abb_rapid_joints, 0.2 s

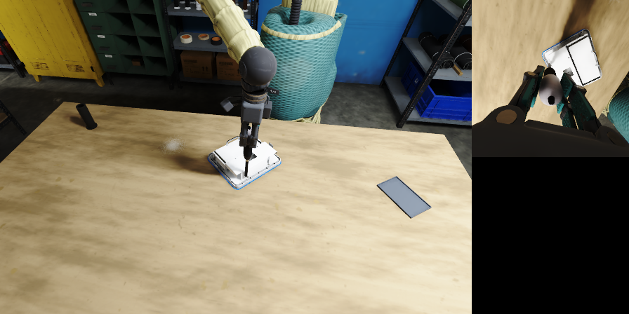R joints 140 4 53 85 -37 -77 124, 707 130 230, -1 -7 -100, -93 -38 4, 32. Torso joints 394. Base. Camera 1216 382 750, -59 -34 -73, -50 87 -1
MoveAbsJ [139.8,3.9,53.1,84.9,-36.8,-77.3,123.6], vmax, fine, tool0;
g_MoveTo 32.5;
Set_torso [394.5];
Set_base [0.0,0.0,0.0];

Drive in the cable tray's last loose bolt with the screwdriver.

MoveAbsJ [140.5,1.4,52.5,84.3,-37.1,-78.5,124.4], vmax, fine, tool0;
g_MoveTo 22.8;
